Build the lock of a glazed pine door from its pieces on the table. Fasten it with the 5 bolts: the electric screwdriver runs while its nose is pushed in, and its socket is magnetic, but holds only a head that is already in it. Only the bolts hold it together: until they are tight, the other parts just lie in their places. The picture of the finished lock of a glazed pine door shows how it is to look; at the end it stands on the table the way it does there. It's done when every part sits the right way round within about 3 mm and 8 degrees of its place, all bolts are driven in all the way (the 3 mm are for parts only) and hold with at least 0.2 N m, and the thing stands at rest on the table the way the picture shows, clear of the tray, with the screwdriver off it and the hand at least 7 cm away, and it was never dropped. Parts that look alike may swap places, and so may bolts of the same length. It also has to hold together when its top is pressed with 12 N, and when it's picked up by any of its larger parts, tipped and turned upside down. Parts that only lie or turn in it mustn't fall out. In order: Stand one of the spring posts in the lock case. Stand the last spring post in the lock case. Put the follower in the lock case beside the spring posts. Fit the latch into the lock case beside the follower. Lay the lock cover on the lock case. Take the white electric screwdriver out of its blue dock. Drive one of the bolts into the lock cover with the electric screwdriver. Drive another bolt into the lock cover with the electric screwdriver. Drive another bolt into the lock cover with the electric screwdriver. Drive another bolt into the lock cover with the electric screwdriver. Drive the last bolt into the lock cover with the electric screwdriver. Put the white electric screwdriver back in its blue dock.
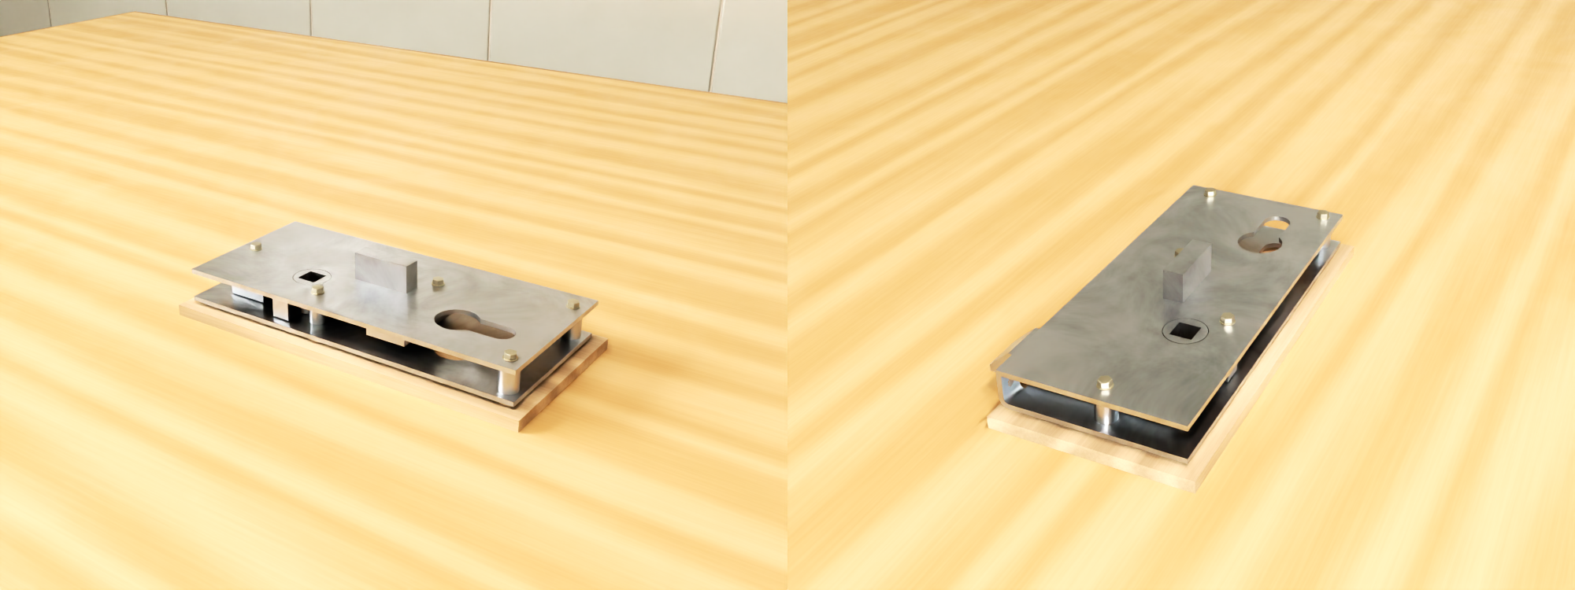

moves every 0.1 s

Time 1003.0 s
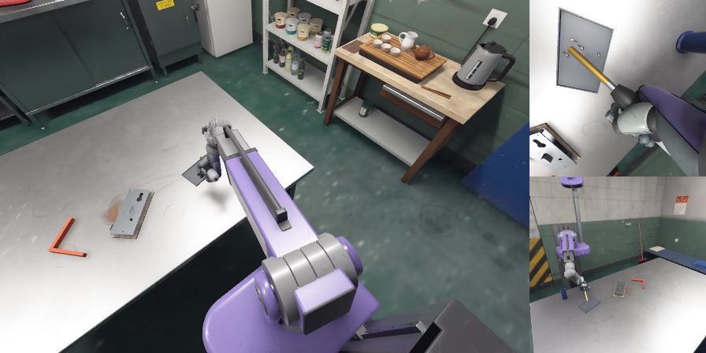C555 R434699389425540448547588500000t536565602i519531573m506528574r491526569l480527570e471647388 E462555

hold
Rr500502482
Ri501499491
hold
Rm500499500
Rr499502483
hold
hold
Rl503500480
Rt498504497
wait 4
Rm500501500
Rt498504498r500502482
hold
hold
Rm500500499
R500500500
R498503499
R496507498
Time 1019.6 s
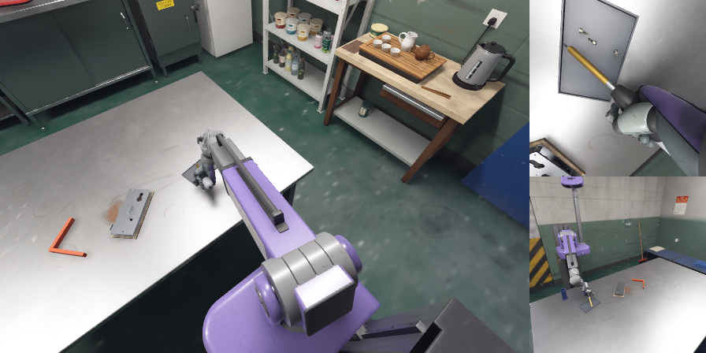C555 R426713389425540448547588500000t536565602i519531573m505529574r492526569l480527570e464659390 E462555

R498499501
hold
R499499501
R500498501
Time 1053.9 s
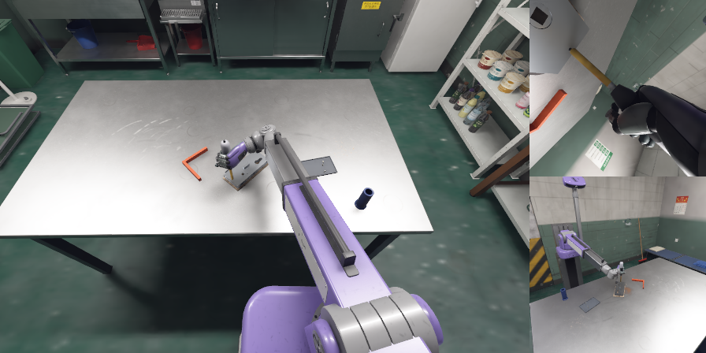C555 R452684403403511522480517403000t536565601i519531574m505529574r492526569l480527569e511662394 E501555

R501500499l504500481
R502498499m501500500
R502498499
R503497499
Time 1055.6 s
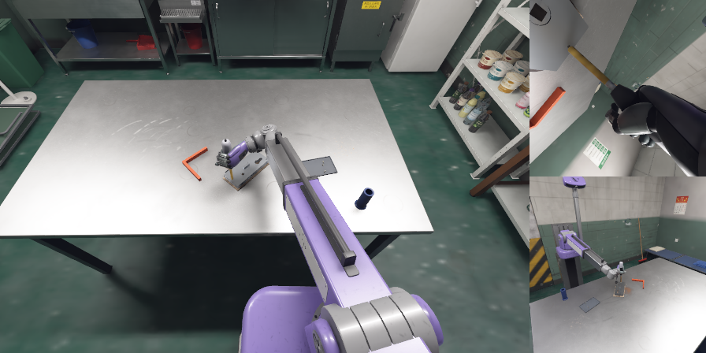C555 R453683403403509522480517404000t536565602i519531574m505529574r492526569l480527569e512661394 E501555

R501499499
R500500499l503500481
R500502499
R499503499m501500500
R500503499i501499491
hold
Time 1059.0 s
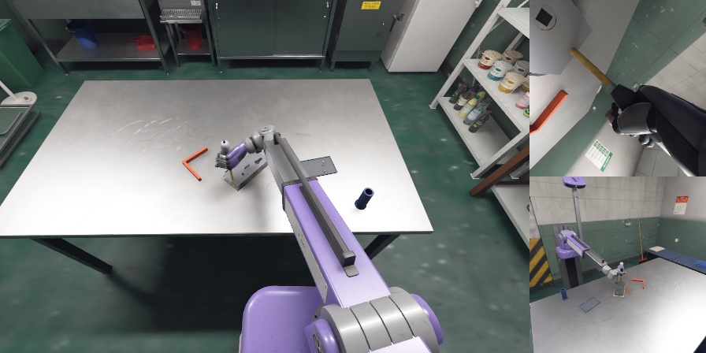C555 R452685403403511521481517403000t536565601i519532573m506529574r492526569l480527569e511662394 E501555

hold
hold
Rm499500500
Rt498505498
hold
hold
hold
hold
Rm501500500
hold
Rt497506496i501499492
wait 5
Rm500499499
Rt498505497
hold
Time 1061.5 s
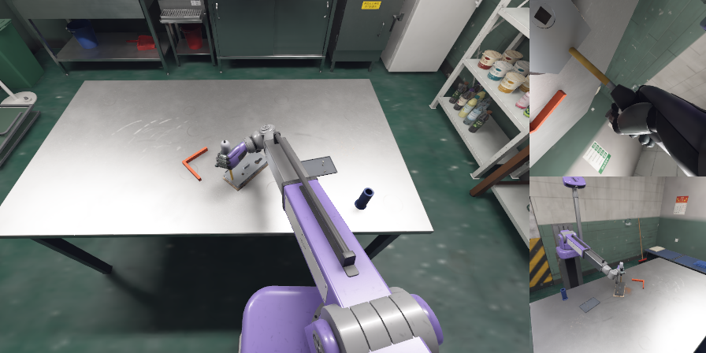C555 R452684402402511519483517403000t536565602i519532574m506528574r492526569l480527569e511662395 E501555

R502494498
R502491497
R502488496500499501500
R503488495t499505497
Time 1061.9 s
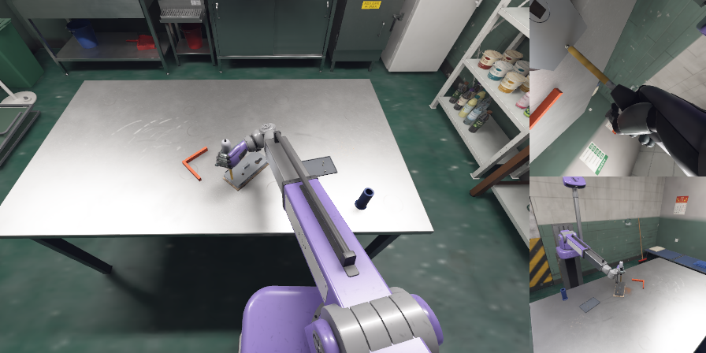C555 R453682401402509517484517403000t536565602i519532574m506529574r492526569l480527569e511660394 E501555

R503491496m499500499
Ri500498491
hold
hold
hold
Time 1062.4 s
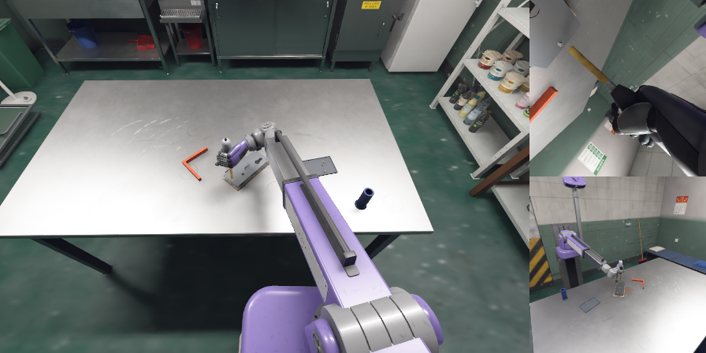C555 R453680400402509517485517403000t536565602i519531574m506529574r491526569l480527569e512659394 E501555

R501498499r499502483
Rm501500500
hold
hold
Rt498505497
Rm500499499r500502483
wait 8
Ri501499492m500501500
hold
Rt497505497
Rr500502483
hold
Rm500500499
hold
Ri501499491
hold
hold
hold
Rm500499499
hold
hold
Rt498505498
Rr501502483
hold
Rt498505497
hold
Rr500502483
hold
Rm499500500
hold
Ri500499491
hold
Rm501501500r499502483
Rt498505496
hold
Rm500500499
hold
hold
Ri501499491
Rt499504498r500502483
hold
hold
hold
Rm500499499
R502498500
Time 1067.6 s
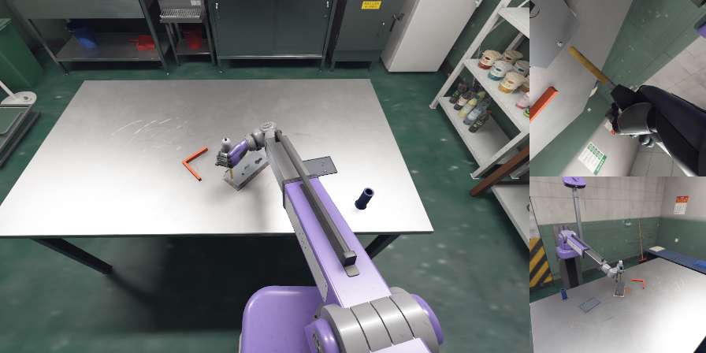C555 R453680400402509517485517403000t536566601i519531574m505529574r492526569l480527569e512659394 E501555

R503497502502499498500
R505496505504498496500
R509494508507496494500
R512494512510494493500
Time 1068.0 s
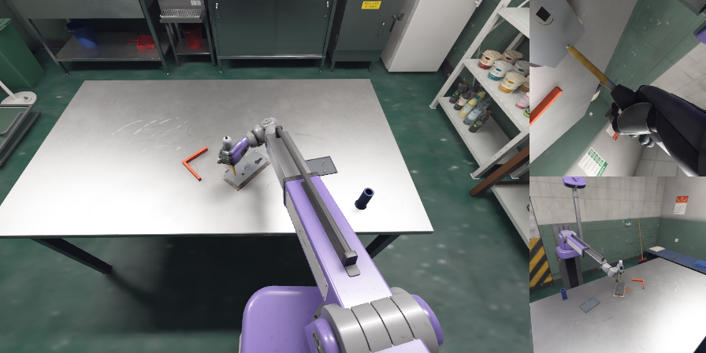C555 R456679403402512514489524404000t536566601i519531574m505529574r492526569l480527569e512656396 E501555

R516494515513491492500
R518495517514489491500t498505498
R519497517515488491500
R517497515515488492500
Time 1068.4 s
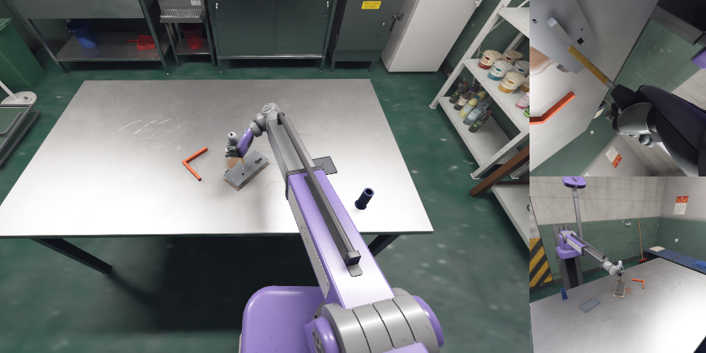C555 R462678409402520504505542409000t536565602i519531574m505528574r492526569l480527569e513648404 E501555

R517498513515488492500
R517498512515487493500r501502483
R517498510515487493500
R517498509515486494500m500501500
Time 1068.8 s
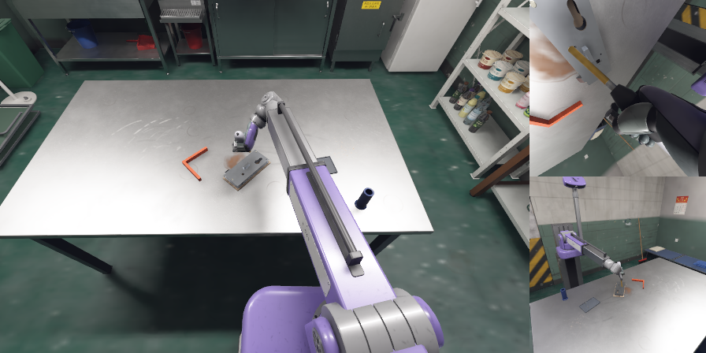C555 R468679413404528493523557421000t536565602i519532573m505528574r492526569l480527569e513642410 E501555

R516498508515486495500
R516499508515486496500r500502483
R515499508515486497500
R516499507515486497500
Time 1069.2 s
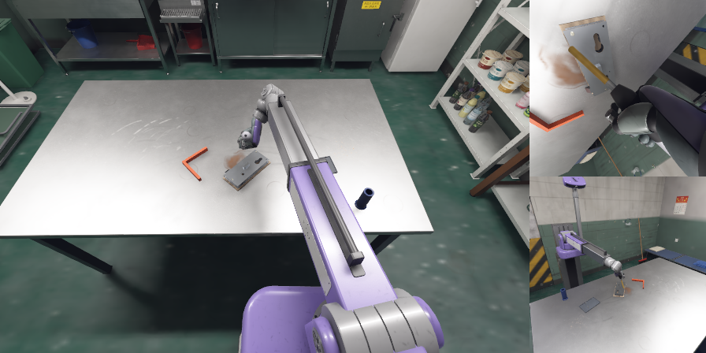C555 R474679416408534482538570439000t536565602i519532573m505529574r492526569l480527569e513637413 E501555

R517500506515485498500i501498491
R519501506515485498500
R519502506515485499500t497505497m501499499
R519502505515486500500r499502483
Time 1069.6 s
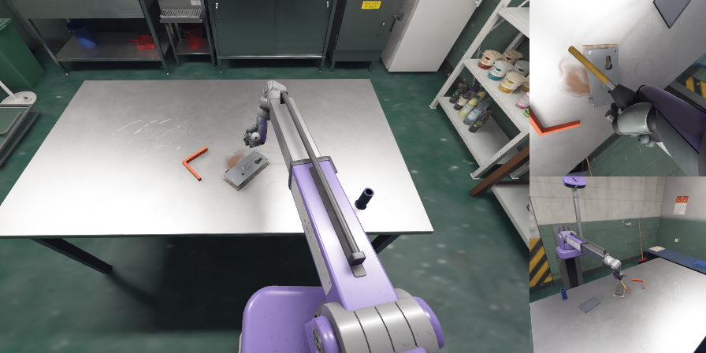C555 R480680418413539471548579462000t536565602i519531574m506529574r492526569l480527569e515634414 E501555

R520503504514485501500
R521504504514485501500
R522504504514485502500
R523504504513485503500
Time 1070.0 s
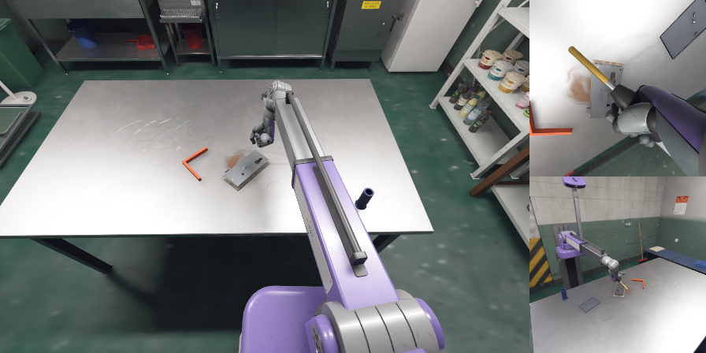C555 R488683420418542462550586487000t536565602i519531574m506529574r491526569l480527569e519633413 E501555

R524504504513484503500m499500500
R525504505512484503500
R525505504512484504500
R525506503511484505500
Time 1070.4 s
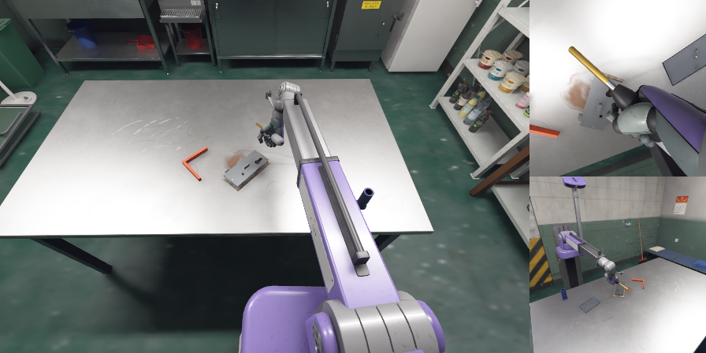C555 R497685421424544452545589511000t536565602i519531574m505529574r491526569l480527569e526634413 E501555

R525507502510485505500r500502483
R522507501508488504500
R516505500506491502500t498505497i500499491
R511503499504494501500m500500499
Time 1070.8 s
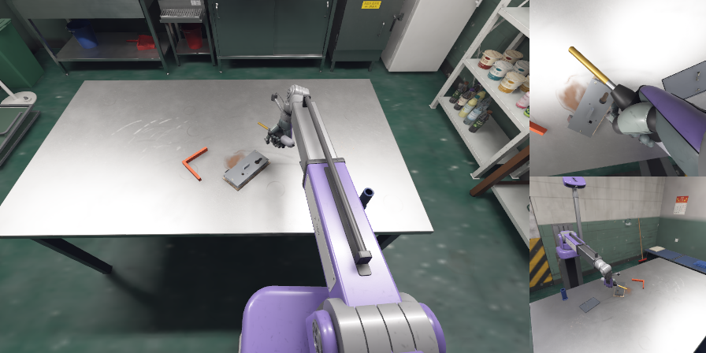C555 R504688422429545446537589526000t536565602i519531574m505529574r492526569l480527569e533637412 E501555

hold
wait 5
Rr501502483
hold
Ri501498491 B501500500
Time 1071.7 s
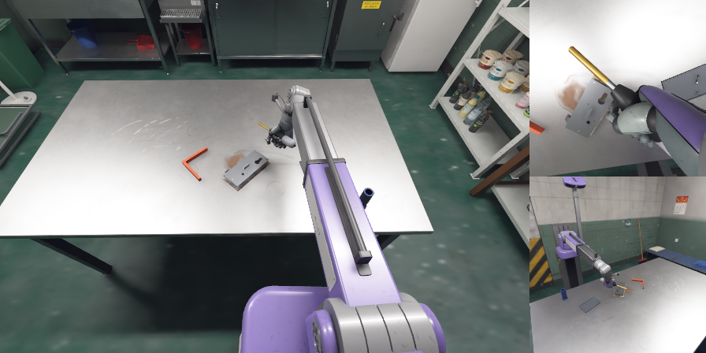C555 R505688421430545445536589527000t536565602i519532574m505529574r492526569l480527569e534637412 E501555

B510501500
B522503500
R501500502m501500500r500502483 B531504500
B530504500
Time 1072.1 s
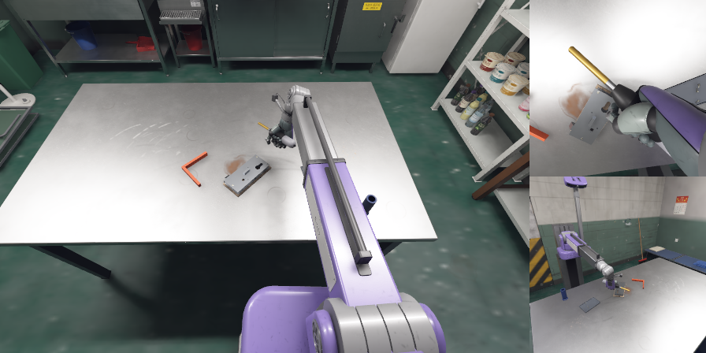C555 R504693421430545444536589527000t536565602i519531574m506529574r492526569l480527569e533641411 E501555

B520502500
R501497497501500500500
hold
R501497498
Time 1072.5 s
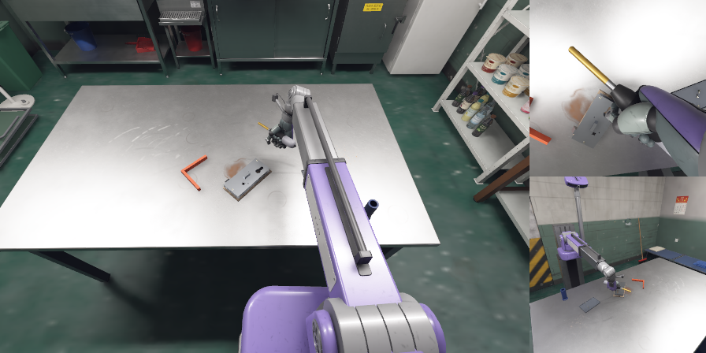C555 R502692422430545444536589528000t536565602i519531574m506529574r492526569l480527569e532641413 E501555

hold
Rt499505497m499500499r499502483
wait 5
Ri501499491
Rr500502483
hold
hold
hold
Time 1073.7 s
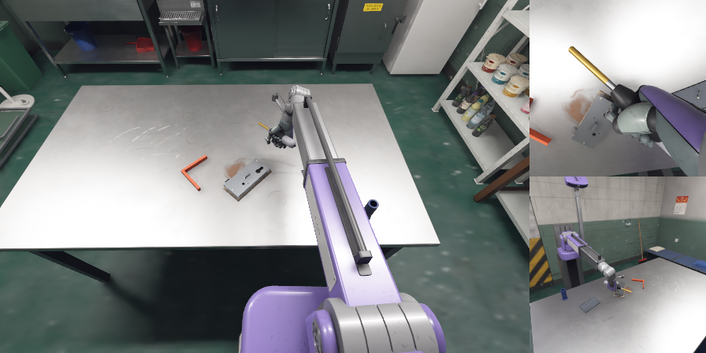C555 R502692422430545444536589528000t537565602i519531574m505529574r492526569l480527569e532641414 E501555

R502498500501499499500
R505497501502498499500m501500500
R509496502503495498500
R516495503505492497500t498504497
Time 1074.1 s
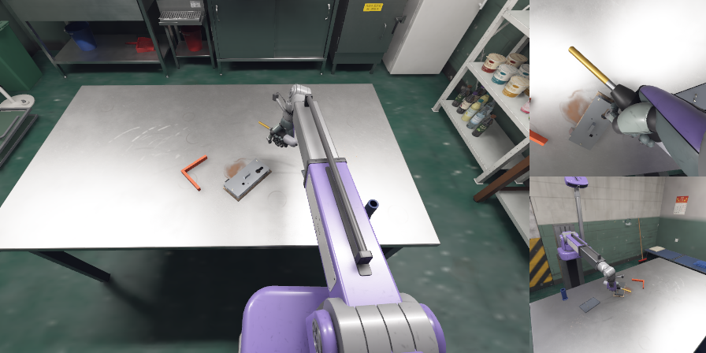C555 R505692423433547443535588531000t537565602i519531574m506529574r492526569l480527569e532641414 E501555

R522494505507488496500
R528493507508484494500
R532493508508482493500
R534494508507481493500r501502483
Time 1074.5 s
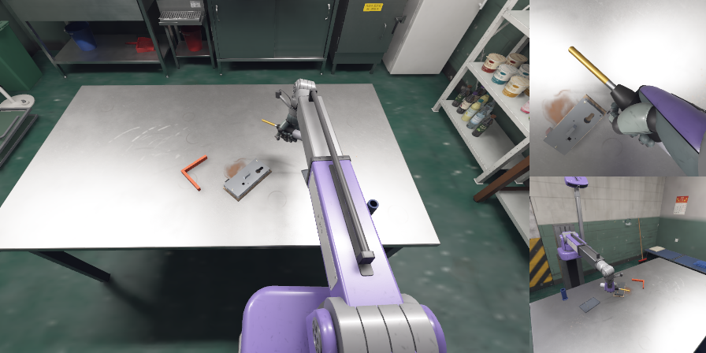C555 R515691426449557436533582546000t536565601i519531574m506529574r492526569l480527569e535637416 E501555

R536496507506481493500
R536498505505480492500t497504498m499500499
R536499503505480492500
R536499502504480492500
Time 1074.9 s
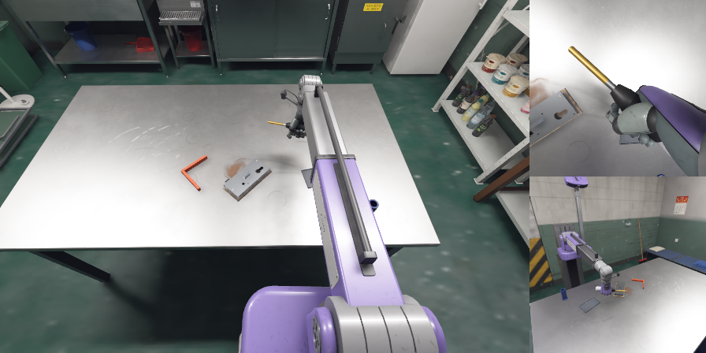C555 R529691428471565429526576559000t536565601i519531574m505529574r492526569l480527569e540635419 E501555

R537499501502480492500r500502483
R537500499501480492500
R537501499500480492500
R538503499499480492500
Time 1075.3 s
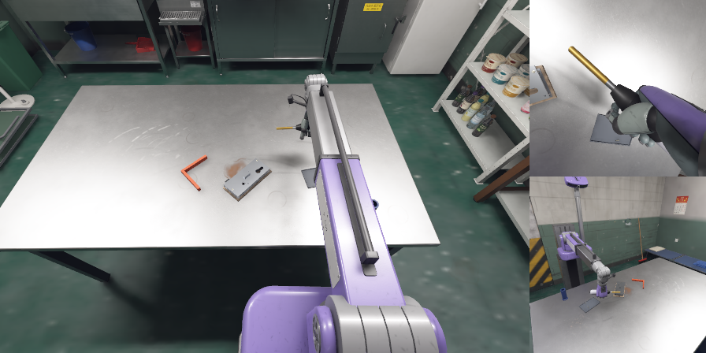C555 R544692427496567426517574565000t536565601i519531574m505529574r492526569l480527569e544635420 E501555

R538504499497480492500i500499491
R538504498496480492500
R537503496496480492500r499502483
R537503496495481492500m501500500
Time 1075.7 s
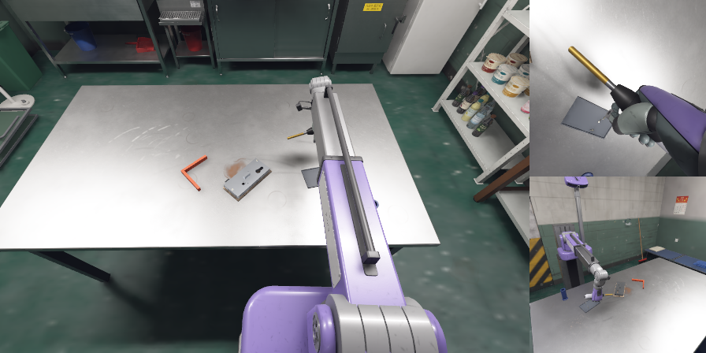C555 R559694427522562425507576565000t535566601i519532574m505529574r492526569l480527569e548638421 E501555

R536504496494481493500
R536504496492481493500
R534504495491481494500t499504498
R533506494490482494500
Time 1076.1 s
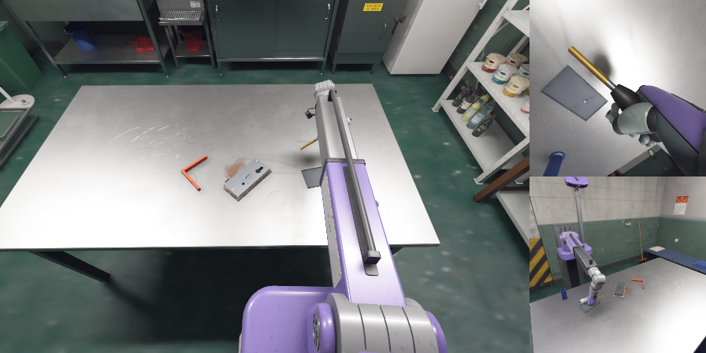C555 R573696425544551427499582557000t536565601i519532574m506529574r491526569l480527569e552642422 E501555

R533508493490482494500
R534510492489483494500t498505498i501498491r500502483
R533510491489484495500
R529511492489486496500
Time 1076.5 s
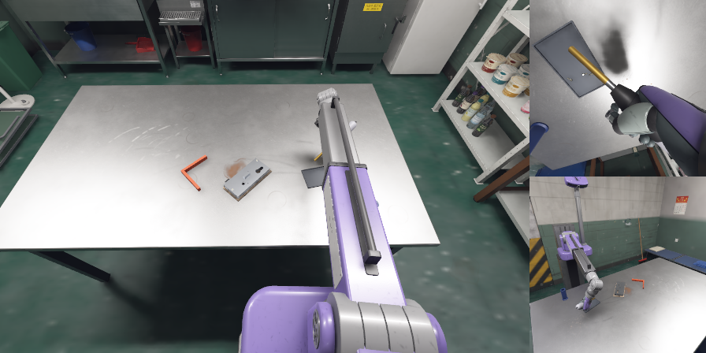C555 R586700423563537432494590543000t536565602i519531574m506529574r491526569l480527569e556649422 E501555

R522509494491488497500m499500499
R515507495494491498500
R510504496496495499500
hold
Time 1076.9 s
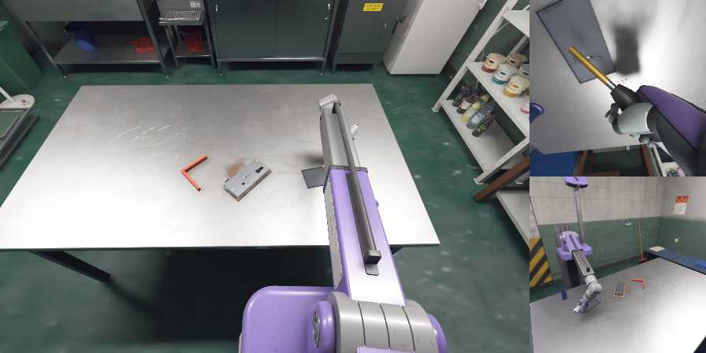C555 R592702421571529436492594535000t536565602i519531574m505529574r491526569l480527569e559655421 E501555

R502499499500499500500
Rr501502483
Rt498505496i501499491
R500498499501500501500
Rm501500500
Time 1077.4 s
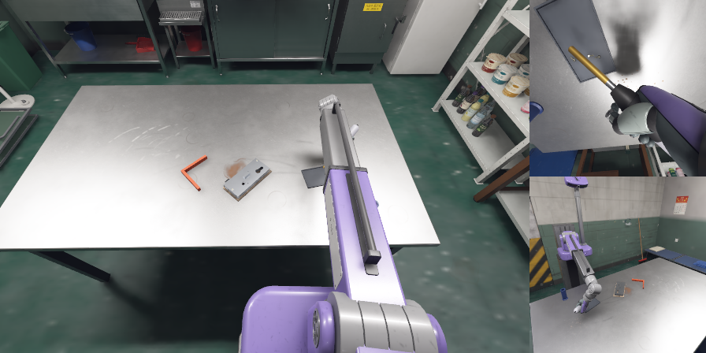C555 R592702421571529436492594534000t536565601i519531574m505529574r492526569l480527569e559655421 E501555

hold
hold
Rr500502483
hold
hold
Rm500500499
hold
Rr499502483
hold
hold
hold
Rm499500499
Rt499505498
hold
Rr500502483
hold
hold
hold
Rm501500500
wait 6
Rt498505497r501503483
hold
hold
hold
Rr500502483
Rm499499500
Rt497505497
hold
Rm500500499r499502483
hold
hold
hold
hold
hold
Rm501501500
hold
hold
Rt498505497r500502483
hold
hold
hold
hold
Rm499500499
hold
hold
hold
hold
Rm500499499
hold
hold
Rm501500500r501503483
hold
hold
hold
Rr500502483
hold
Ri500499491
hold
hold
Rt499504497m499500499r499502483
hold
hold
hold
Rt498504498
hold
hold
Ri501498491m501500500
hold
Rr500502483
hold
hold
hold
Ri501499491
hold
hold
hold
Rm499500500l503500482
Rt498505498r501503483
hold
hold
hold
Rr500502483
hold
Rm501501499
hold
hold
Rr499502483
Rm500500499
hold
Rt498505496m500499499
hold
hold
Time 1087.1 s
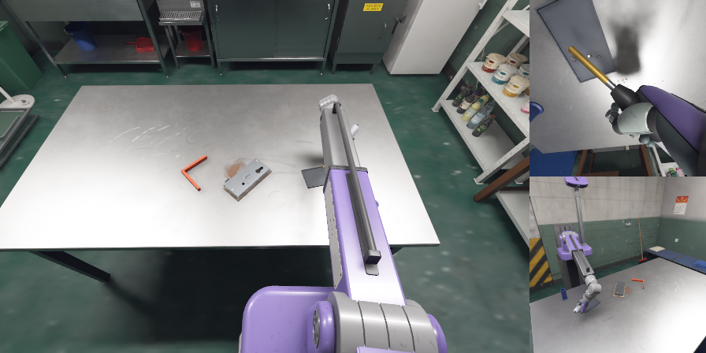C555 R592702421571530436492593535000t536565602i519531573m505528574r491526569l480527569e559655421 E501555

Rt498505497
hold
hold
Rt498505498
Rr500502483
hold
hold
Rt498505497m499500500
hold
hold
hold
hold
Rm501500500l502500482
hold
hold
hold
hold
Rl503500482
Ri500499491r501503483
hold
hold
hold
Rr500502483
Ri501499491m500500499
hold
hold
hold
Rr499502483
hold
hold
hold
Rm499499499
hold
hold
hold
hold
Rm501500500r500502483
hold
hold
hold
Rm500501500
hold
hold
Rm500500499
hold
hold
hold
Rr501503483
Rl503501481
hold
hold
Rr500502483
hold
hold
hold
Rl503500481
Rm500499499r499502483
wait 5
Rl502500482
hold
hold
hold
Rm499501500r500502483
hold
Rl503500481
hold
Rm501500500
hold
hold
hold
Rr501503483
Rm500499499
hold
Ri501499492
hold
Rr500502483
hold
hold
hold
Rt497505497r499502483
Rl503500481
Rm500500499
hold
hold
hold
Rt498505497m500501500
hold
Rr500502483
hold
hold
hold
Ri501498491m500500499
hold
Rm500499499
hold
hold
hold
Rr501503483
Rt499504497
hold
hold
Rr500502483
Rt498504498
hold
hold
hold
Rr499502483
hold
hold
hold
Rm500501500
Ri500499491
hold
hold
hold
Rm500499500
Rt498505498r500502483
hold
hold
Ri501499491
hold
hold
Rm500500499
hold
Rr501503483
hold
hold
hold
R501501499r500502483
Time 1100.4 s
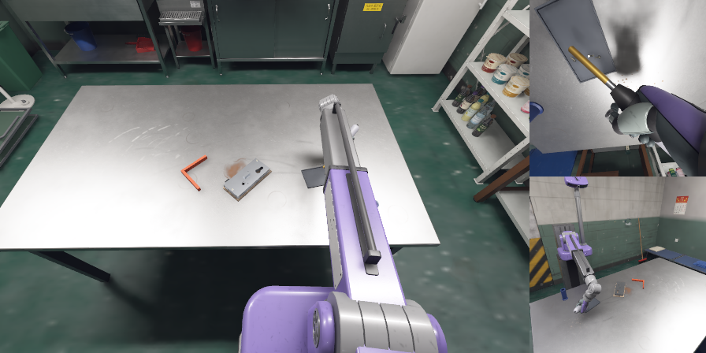C555 R592702421571530436492593535000t536565602i519531573m506529574r492526569l480527569e559655421 E501555

R502503498
R505507496501500501500
R508509493
R511513491
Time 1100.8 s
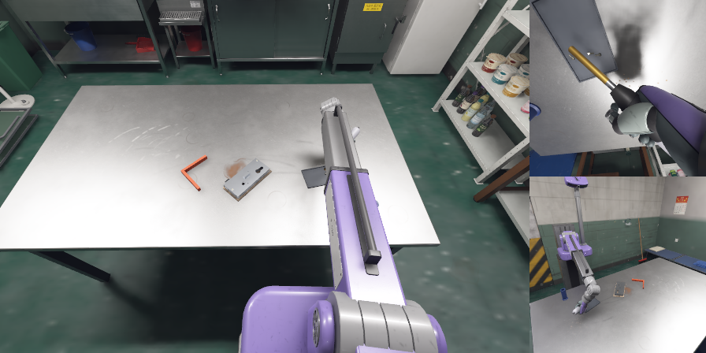C555 R595705420571530436492593535000t536565602i519531573m506529574r492526569l480527569e560657420 E501555

R513516489r499502483
R513517490t497506496
R512516491
R508514493
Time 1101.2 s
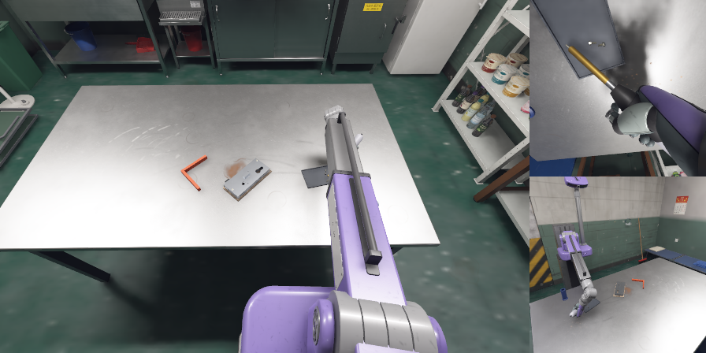C555 R599712416571530436492593535000t536565602i519531573m506529574r491526569l480527569e564663417 E501555

R505513495
R502509497t498505497
R501506498
R500503499
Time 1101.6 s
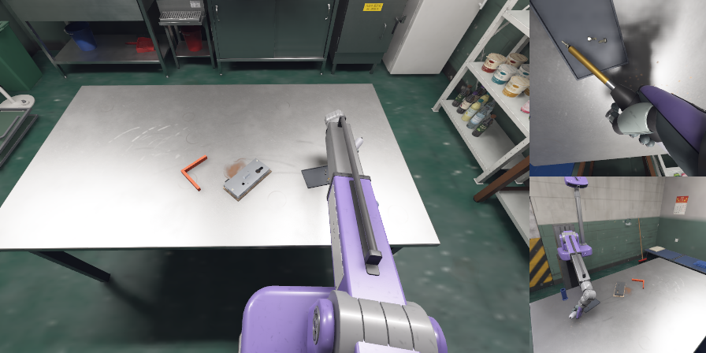C555 R600716416571530436492593535000t536566602i519531573m506529574r491526569l480527569e566667416 E501555

R500502500501500501500m500501499r500502483
hold
R500500499
hold
hold
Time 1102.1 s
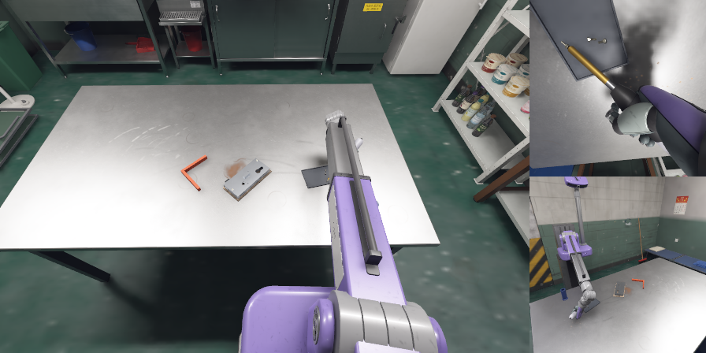C555 R600717416570531436491593535000t536565602i519531573m506529574r491526569l480527569e566667416 E501555

Rm500500499l502500482
hold
hold
Rm500499500
Ri501499492r501503483
Rl503500481
hold
hold
Rt499505498
Rr500502483
hold
hold
Rt498505496
hold
Rr499502483
Rt498505497
hold
hold
hold
Rm500500499
hold
Rl503500481
hold
Rr500502483
hold
hold
Rm500501499
hold
Rt498506497
hold
hold
hold
Rm500499500
hold
Rr501502483
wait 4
Rr500502483
hold
Rt497506497
hold
hold
Rr499502483
Rm500500499
hold
hold
Rt498506496
Ri500499492
hold
hold
R500498499r500502483
hold
R500497499m500501500
R500497498
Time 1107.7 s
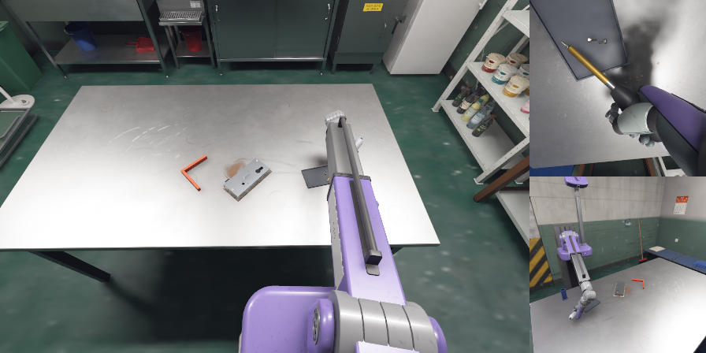C555 R600716416571531436491593535000t536565602i519531574m505529574r491526569l480527569e566667416 E501555

R499497498i501499492
hold
R498499498
R498499497m500500499
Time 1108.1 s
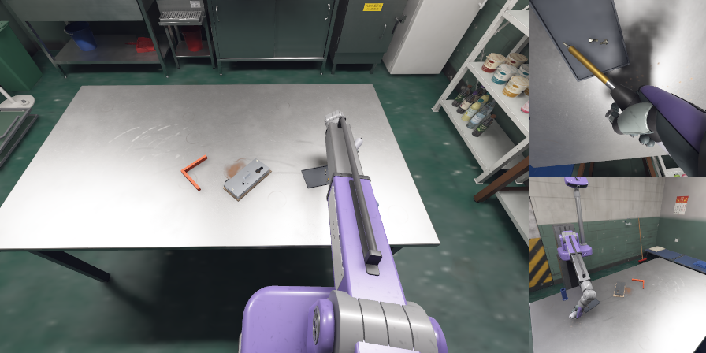C555 R599716415571531436491593535000t536565602i519532574m505529574r491526569l480527569e565667415 E501555

R496500496m500499499r501503483
R497500495501501500500
R498500492501504500500
R500500490501507500500
